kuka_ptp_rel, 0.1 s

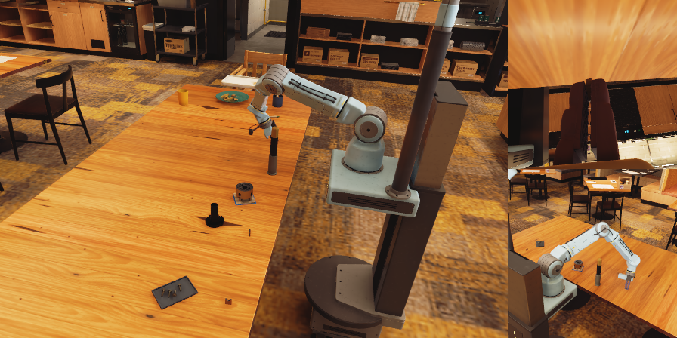R joints 9 70 -38 84 2 64 103, 474 -325 65, -46 -13 -88, 26 -97 0, 4. Torso joints 585. Base. Camera 224 1409 881, 17 -85 -49, -97 -22 4

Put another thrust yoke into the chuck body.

PTP_REL {A1 -1.22, A2 -2.05, A3 0.71, A4 2.03, A5 0.61, A6 -2.97, A7 -1.18}
GRIP(0.0)
